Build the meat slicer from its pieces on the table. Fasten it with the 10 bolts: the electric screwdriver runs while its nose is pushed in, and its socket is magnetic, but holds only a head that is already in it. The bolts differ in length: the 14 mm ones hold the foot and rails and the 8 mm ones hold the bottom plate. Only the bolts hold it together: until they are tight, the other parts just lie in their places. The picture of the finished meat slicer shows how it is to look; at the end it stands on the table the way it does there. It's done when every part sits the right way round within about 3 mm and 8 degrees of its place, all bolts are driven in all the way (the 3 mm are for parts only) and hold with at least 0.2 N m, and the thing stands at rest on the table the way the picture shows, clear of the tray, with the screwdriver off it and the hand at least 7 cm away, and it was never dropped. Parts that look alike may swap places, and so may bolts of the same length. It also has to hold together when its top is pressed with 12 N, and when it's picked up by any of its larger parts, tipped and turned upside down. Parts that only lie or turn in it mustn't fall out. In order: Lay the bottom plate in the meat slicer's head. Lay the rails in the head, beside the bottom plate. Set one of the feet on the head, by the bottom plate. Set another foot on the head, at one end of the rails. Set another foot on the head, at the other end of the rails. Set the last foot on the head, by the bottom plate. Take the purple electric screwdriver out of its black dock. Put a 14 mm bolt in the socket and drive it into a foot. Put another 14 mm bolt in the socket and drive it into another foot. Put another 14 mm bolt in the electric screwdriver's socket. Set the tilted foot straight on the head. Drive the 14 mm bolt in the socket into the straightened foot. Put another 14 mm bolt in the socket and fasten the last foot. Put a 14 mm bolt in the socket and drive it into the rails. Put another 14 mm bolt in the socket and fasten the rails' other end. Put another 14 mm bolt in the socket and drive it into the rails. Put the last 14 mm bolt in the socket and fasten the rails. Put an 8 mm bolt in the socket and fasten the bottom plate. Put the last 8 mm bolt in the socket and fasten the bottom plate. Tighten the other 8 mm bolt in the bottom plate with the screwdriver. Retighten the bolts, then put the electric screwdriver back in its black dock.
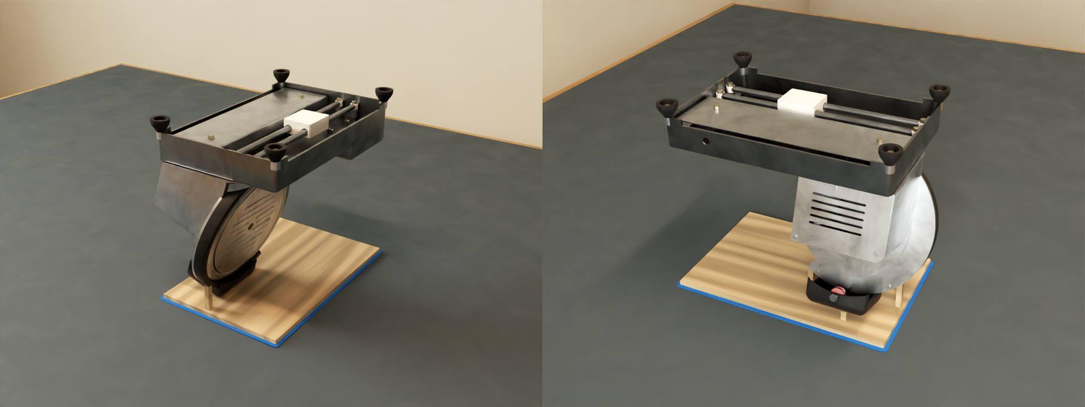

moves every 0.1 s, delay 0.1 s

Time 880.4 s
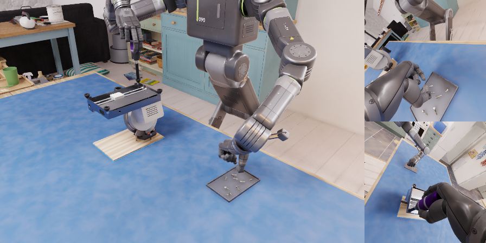C529 R454573522503600499543498410028t516527624i523571625m505570625r490543556l478542551e420565606 L541647439498600503522504402004t518467606i518439608m506457574r490460566l479461560e584570468

hold
hold
Rt501530488
hold
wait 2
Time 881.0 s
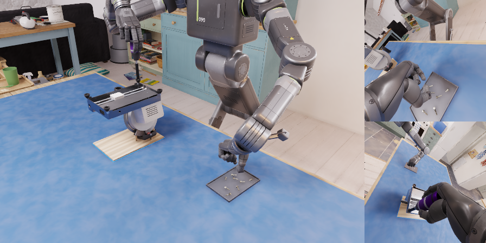C529 R454573522503600499543498410028t515527624i523571625m505570625r490543556l478542551e420565606 L541647439498600503522504402004t518467606i518439608m506457574r490460566l479461560e584570468

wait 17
R501499501
hold
R501499502
R500498503
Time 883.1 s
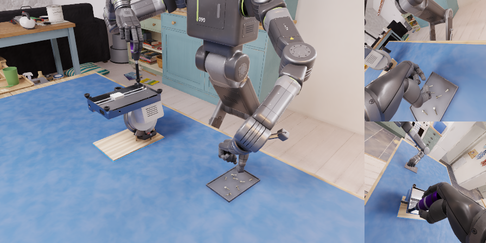C529 R454573522503600499543498410028t515528624i523571625m505570625r490543556l478542551e420565606 L541647439498600503522504402004t518467606i518439608m506457574r490460566l479461560e584570468

R498498503
hold
R498499501
R499499500
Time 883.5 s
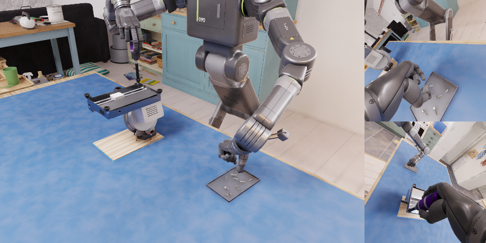C529 R454573522503600499543498410028t515528624i523571625m505570625r490543556l478542551e420565607 L541647439498600504522504402004t518467606i518439608m506457574r490460566l479461560e584570468

R500499499
hold
R502498500
R502498501
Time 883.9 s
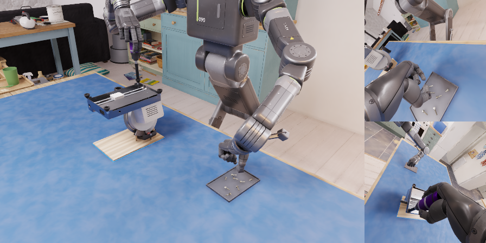C529 R453573521503600499543498410028t515528624i523571625m505570625r490543556l478542551e420565606 L541647439498600503522504402004t518467606i518439608m506457574r490460566l479461560e584570468

R502499503
R501498504
R500498504
R499498504
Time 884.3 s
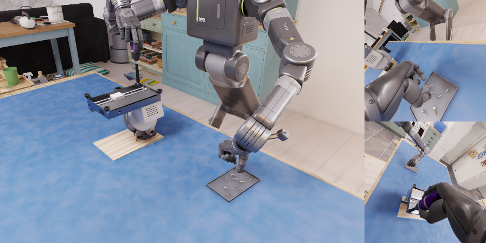C529 R454573522503600499543498410028t515528624i523571625m505570625r490543556l478542551e420565606 L541647439498600504522504402004t518467606i518439608m506457574r490460566l479461560e584570468

R498499503
R498499502
R498499500
hold
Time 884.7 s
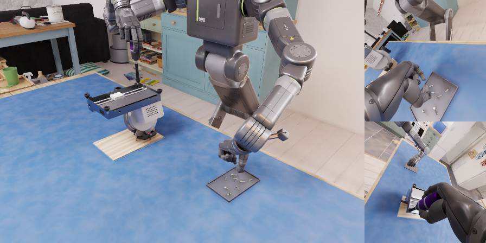C529 R454573522503600499543497410028t515528624i523571625m505570625r490543556l478542551e420565607 L541647439498600503522504402004t518467606i518439608m506457574r490460566l479461560e584570468

R500499499
R501498500
R502499501
hold
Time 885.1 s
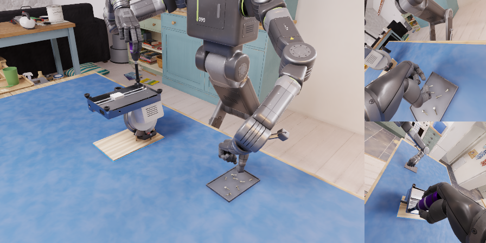C529 R453573521503600499543498410028t515528624i523571625m505570625r490543556l478542551e420565606 L541647439498600503522504402004t518467606i518439608m506457574r490460566l479461560e584570468

R501499503
hold
Rt503530488
hold
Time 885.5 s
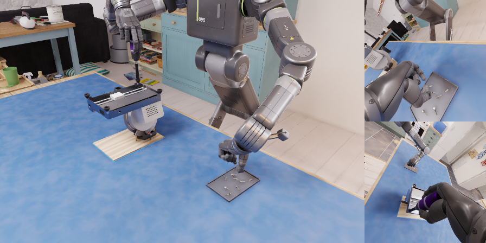C529 R454573522503600499543498410028t515528624i523571625m505570625r490543556l478542551e420565607 L541647439498600503522504402004t518467606i518439608m506457574r490460566l479461560e584570468

Re504509496
hold
hold
hold
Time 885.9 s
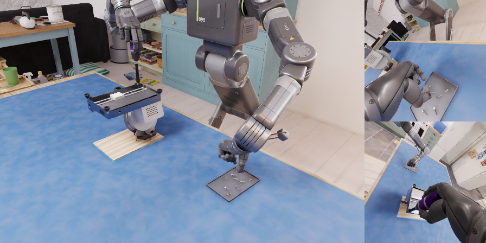C529 R454573522503600499543498410028t515528624i523571625m505570625r490543556l478542551e421567606 L541647439498600504522504402004t518467606i518439608m506457574r490460566l479461560e584570468

hold
hold
hold
hold
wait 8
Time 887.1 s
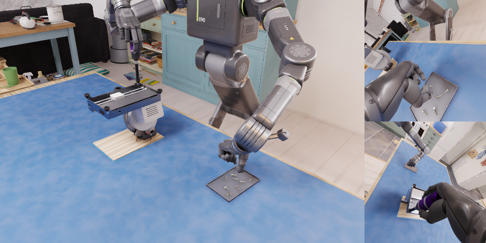C529 R454573522503600499543498410028t515528624i523571625m505570625r490543556l478542551e421567605 L541647439498600504522504402004t518467606i518439608m506457574r490460566l479461560e584570468

hold
R500501501
R500503501
R500505501
R500505502
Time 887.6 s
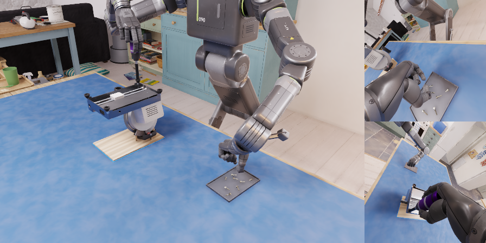C529 R454573522503600499543497410028t515528624i523571625m505570625r490543556l478542551e421567605 L541647439498600503522504402004t518467606i518439608m506457574r490460566l479461560e584570468

R500505502
R500505502
R500506502
R499506502
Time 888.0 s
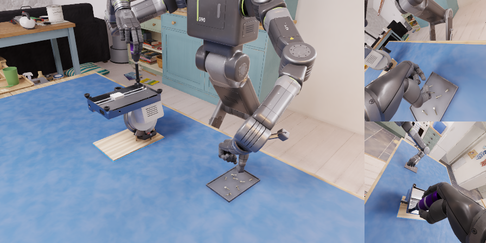C529 R454574522503600498543497410028t515528624i523571625m505570625r490543556l478542551e421568606 L541647439498600504522504402004t518467606i518439608m506457574r490460566l479461560e584570468

R499506502
R499507502
hold
Rt503530489
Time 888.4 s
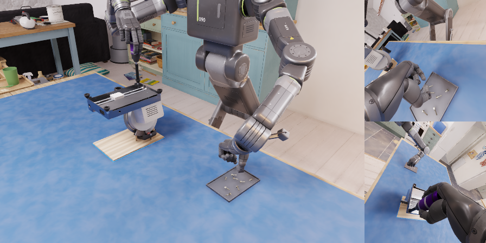C529 R454575522503600498543497410028t515528624i523571625m505570625r490543556l478542551e421568606 L541646439498600503522504402004t518467606i518439608m506457574r490460566l479461560e584570468

R499507502
hold
R500508502
hold
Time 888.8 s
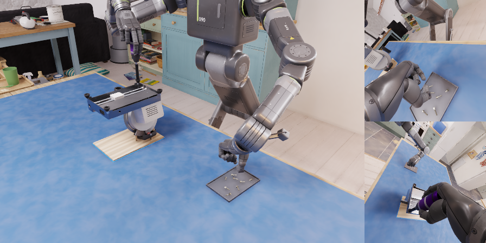C529 R454575522503600498543497410028t515528624i523571625m505570625r490543556l478542551e421568606 L541647439498600503522504402004t518467606i518439608m506457574r490460566l479461560e584570468

hold
R499507502
hold
R499508502i498484496
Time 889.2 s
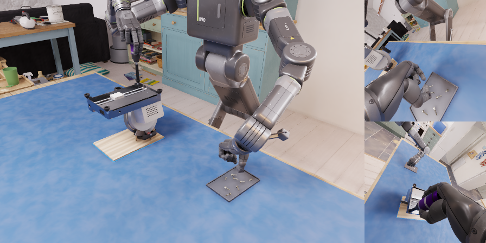C529 R454575522503600498543497410028t515528624i523571625m505570625r490543556l478542551e421568606 L541646439498600503522504402004t518467606i518439608m506457574r490460566l479461560e584570468

hold
hold
hold
hold
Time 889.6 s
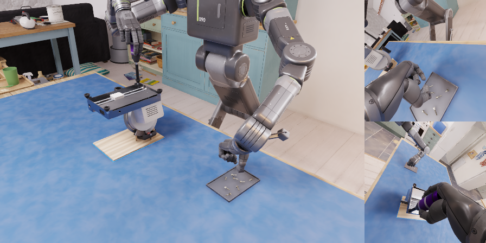C529 R454575522503600498543497410028t515528624i523571625m505570625r490543556l478542551e421568606 L541646439498600503522504402004t518467606i518439608m506457574r490460566l479461560e584570468

hold
hold
R499508502
hold
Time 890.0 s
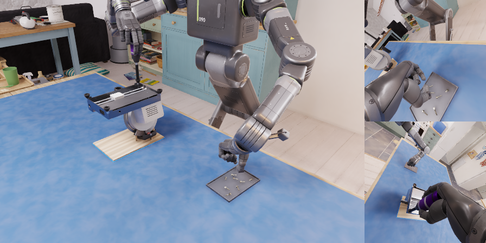C529 R454575522503600498543497410028t515528624i523571625m505570625r490543556l478542551e421568606 L541646439498600503522504402004t518467606i518439608m506457574r490460566l479461560e584570468

hold
hold
hold
hold
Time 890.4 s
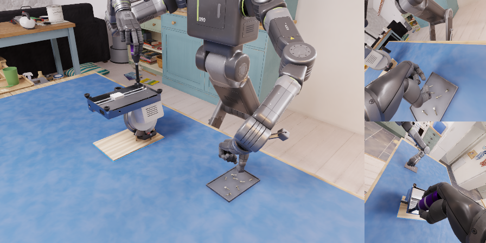C529 R454575522503600498543497410028t515528624i523571625m505570625r490543556l478542551e421568606 L541646439498600503522504402004t518467606i518439608m506457574r490460566l479461560e584570468

R499508502
hold
hold
hold
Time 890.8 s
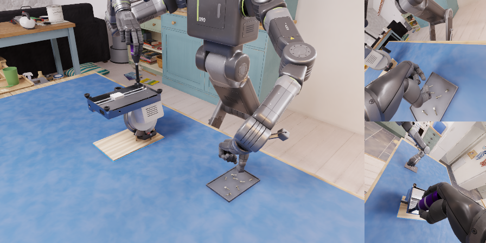C529 R454575522503600498543497410028t515528624i523571625m505570625r490543556l478542551e421569606 L541646439498600503522504402004t518467606i518439608m506457574r490460566l479461560e584570468

hold
Rm501485495
hold
hold
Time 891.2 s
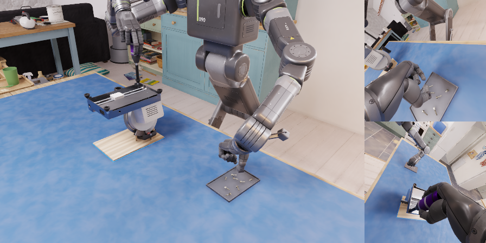C529 R454576521503600498543497410028t515528624i523571625m505570625r490543556l478542551e421569606 L541646439498600503522504402004t518467606i518439608m506457574r490460566l479461560e584570468

R499508502
hold
hold
hold
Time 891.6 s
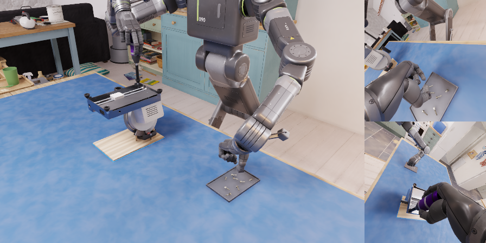C529 R454576521503600498543497410028t515528624i523571625m506570625r490543556l478542551e422569606 L541646439498600503522504402004t518467606i518439608m506457574r490460566l479461560e584570468

hold
Rt513531489m499483494
R497508501500501501500t514531489
Rt510531488
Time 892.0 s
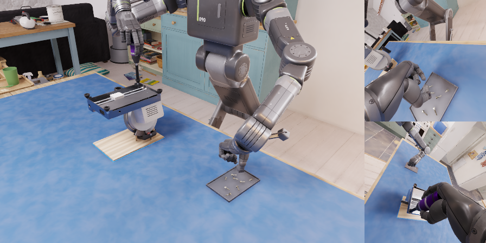C529 R454576522503600498544497410028t511527624i524570625m507571625r490543556l478542551e422569606 L541646439498600503522504402004t518467606i518439608m506457574r490460566l479461560e584570468

R499507502t506532488m499485495
Rt502531488i498484495m499486495
R500508502
hold
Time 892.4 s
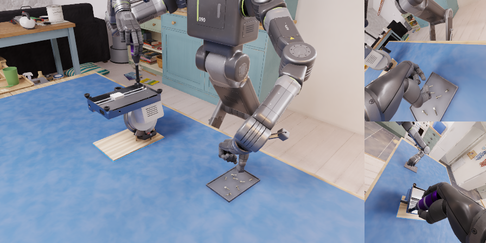C529 R454576521502600497543497410028t517527624i523571625m506570624r490543556l478542551e421569607 L541646439498600503522504402004t518467606i518439608m506457574r490460566l479461560e584570468

hold
hold
hold
Rt501531489e503509499
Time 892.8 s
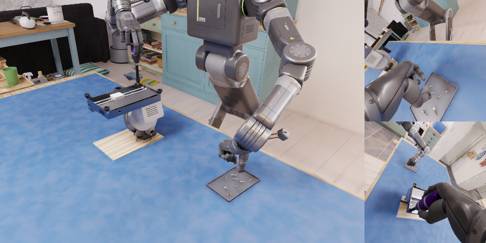C529 R454576522502600497543497410028t517527624i523571624m506570624r490543556l478542551e421569607 L541646439498600503522504402004t518467606i518439608m506457574r490460566l479461560e584570468

hold
hold
Rt502532487i499486497
hold
